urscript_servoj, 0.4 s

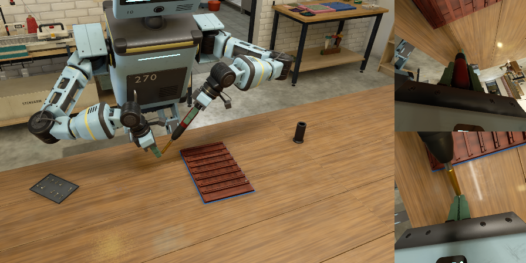R joints 76 42 -65 125 -112 80 -12, 392 -89 828, 3 40 -92, 100 -8 0, 2. L joints 107 42 -78 123 -83 62 -48, 403 33 964, -6 -61 -79, 82 -47 31, 30. Torso joints 397. Base. Camera 1350 -306 1604, -76 30 -57, 36 93 1
servoj([1.3322, 0.7306, -1.1286, 2.1900, -1.9622, 1.3931, -0.2012]) # right
rq_move(251) # right
servoj([1.8604, 0.7351, -1.3545, 2.1386, -1.4515, 1.0841, -0.8417]) # left
rq_move(184) # left
set_torso([0.397])
set_base([0.000, 0.000, 0.0000])

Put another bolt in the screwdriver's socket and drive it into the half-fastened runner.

servoj([1.2756, 0.7943, -1.0759, 2.2077, -1.9185, 1.2752, -0.2674]) # right
rq_move(255) # right
servoj([1.8602, 0.7361, -1.3530, 2.1398, -1.4501, 1.0820, -0.8421]) # left
rq_move(254) # left
